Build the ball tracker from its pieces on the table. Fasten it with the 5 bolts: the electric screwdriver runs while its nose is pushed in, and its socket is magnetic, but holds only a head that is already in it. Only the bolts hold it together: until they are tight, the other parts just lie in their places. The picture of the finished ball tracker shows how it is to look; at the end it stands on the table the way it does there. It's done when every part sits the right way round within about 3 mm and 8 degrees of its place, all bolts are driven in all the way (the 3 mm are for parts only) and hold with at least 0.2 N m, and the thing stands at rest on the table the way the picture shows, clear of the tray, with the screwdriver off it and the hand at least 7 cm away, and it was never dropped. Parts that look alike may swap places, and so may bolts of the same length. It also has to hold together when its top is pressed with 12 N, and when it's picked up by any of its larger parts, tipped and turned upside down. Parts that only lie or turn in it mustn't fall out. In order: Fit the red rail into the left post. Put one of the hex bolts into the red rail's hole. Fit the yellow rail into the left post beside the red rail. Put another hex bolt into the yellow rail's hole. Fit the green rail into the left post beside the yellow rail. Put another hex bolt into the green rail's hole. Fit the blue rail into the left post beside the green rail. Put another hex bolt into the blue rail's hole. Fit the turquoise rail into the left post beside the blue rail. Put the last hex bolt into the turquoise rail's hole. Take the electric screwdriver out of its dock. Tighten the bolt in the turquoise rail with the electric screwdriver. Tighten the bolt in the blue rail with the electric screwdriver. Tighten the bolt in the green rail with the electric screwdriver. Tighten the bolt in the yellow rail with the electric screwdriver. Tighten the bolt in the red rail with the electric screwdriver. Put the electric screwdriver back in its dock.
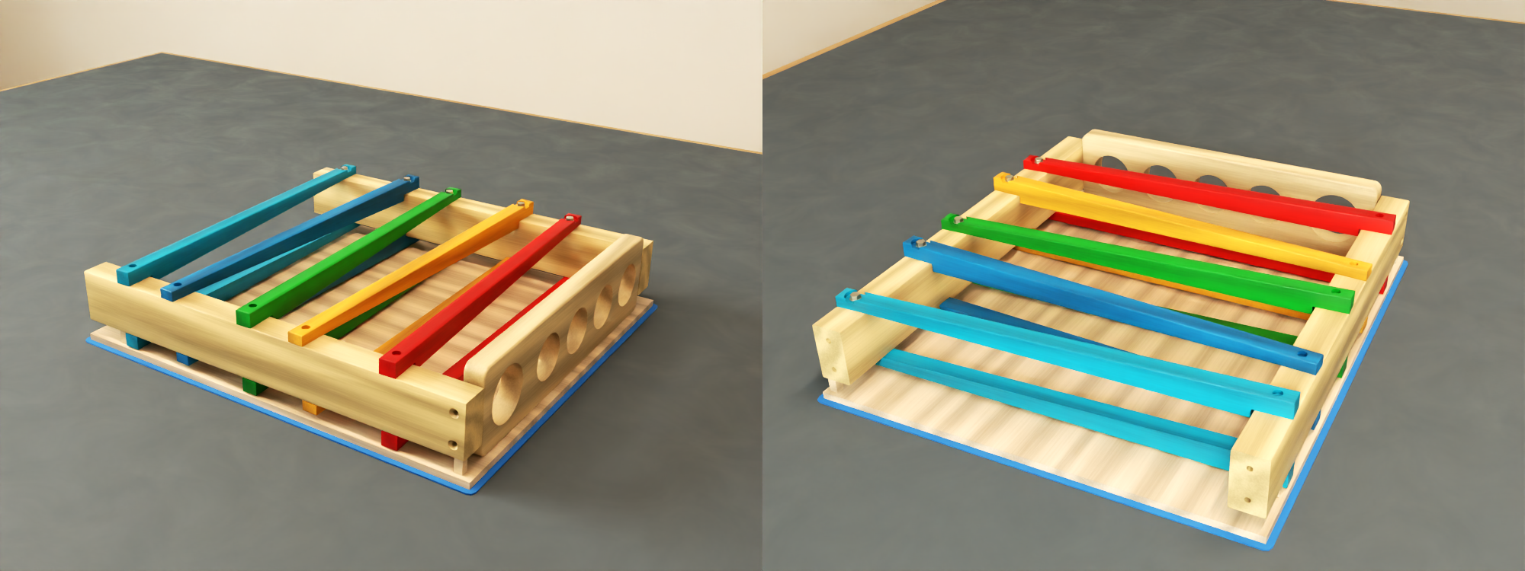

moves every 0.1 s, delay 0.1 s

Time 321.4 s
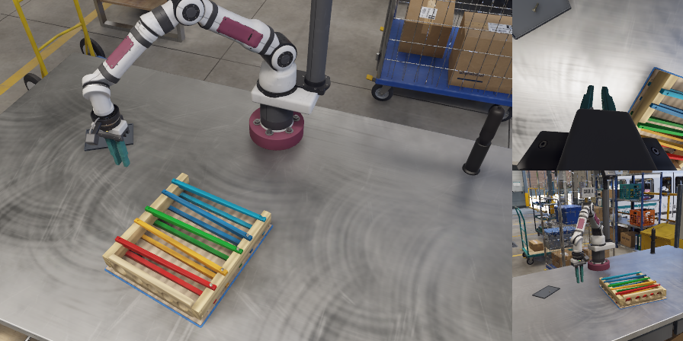C547 R401728470501600501592499462014

R469511543500521501500
R471512544501521501500
R474513544501519501500
R478514543501518501500
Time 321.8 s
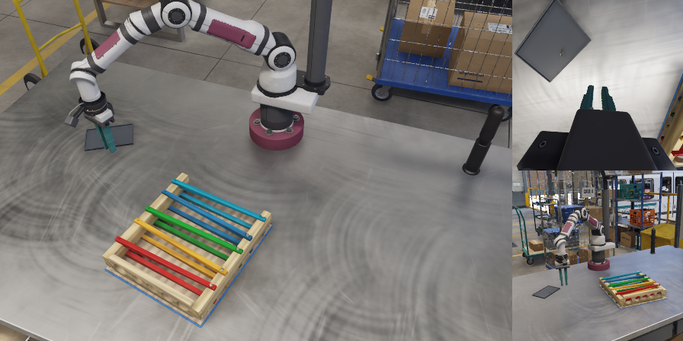C547 R388732489502600500576499435014

R482514538501516501500
R486513531501513501500
R490513523501509501500
R494513515501506501500
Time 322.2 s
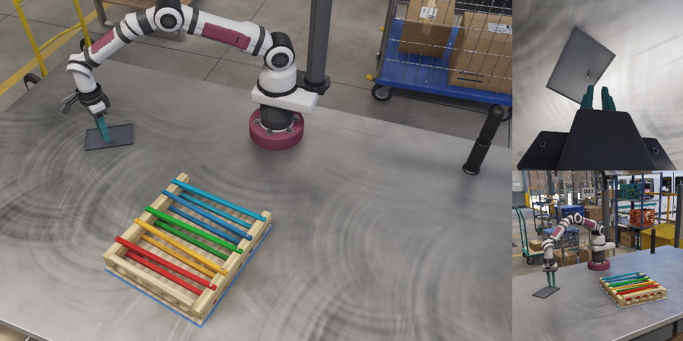C547 R381738506502600500558499418014

R497511507
R498507503
R499504501
hold
